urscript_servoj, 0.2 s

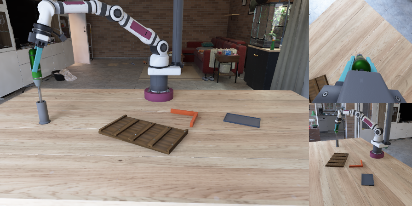R joints 54 51 42 -21 78 -25, 364 -501 241, 22 -28 -94, -79 -61 0, 35. Camera 1231 17 410, -94 -3 -34, -3 100 0
servoj([0.9482, 0.8945, 0.7331, -0.3677, 1.3646, -0.4286])
rq_move(143)

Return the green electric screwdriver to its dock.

servoj([0.9478, 0.9306, 0.7551, -0.3504, 1.3098, -0.4094])
rq_move(173)
